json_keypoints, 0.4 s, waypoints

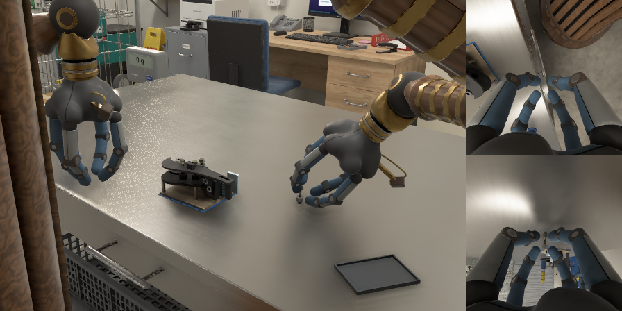R 547 -392 38, 17 59 -79, -58 71 41, 32, tips 0 -25 179, 25 0 179, 0 26 179, -26 0 179. L 404 15 108, 0 0 -100, -100 3 0, 29, tips 0 24 179, 24 0 179, 0 -24 179, -23 1 179. Base. Camera -404 -375 488, 92 14 -37, 15 -99 1
{"right": {"points": [525.7, -463.5, 132.5, 561.5, -410.6, 27.7, 531.8, -374.0, 48.8], "thumb": [0.0, -25.4, 178.9], "index": [25.1, 0.2, 178.9], "middle": [-0.1, 25.8, 178.8], "ring": [-25.9, 0.1, 179.0]}, "left": {"points": [404.2, 15.2, 228.2, 379.7, 16.2, 108.2, 428.3, 14.8, 108.2], "thumb": [0.0, 24.1, 179.1], "index": [23.9, 0.4, 178.6], "middle": [0.0, -24.1, 178.9], "ring": [-23.4, 0.5, 179.0]}, "base": [0.0, 0.0, 0.000]}

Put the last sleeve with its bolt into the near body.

{"right": {"points": [524.1, -466.1, 155.7, 561.3, -414.8, 50.0, 529.0, -375.0, 72.8], "thumb": [0.0, -27.4, 178.9], "index": [27.2, 0.2, 178.9], "middle": [0.2, 27.5, 178.8], "ring": [-27.1, 0.1, 178.6]}, "left": {"points": [404.3, 15.2, 228.2, 379.9, 16.2, 108.2, 428.2, 14.8, 108.1], "thumb": [0.0, 24.0, 179.2], "index": [24.3, 0.3, 178.8], "middle": [0.0, -23.9, 179.2], "ring": [-23.8, 0.4, 179.2]}}
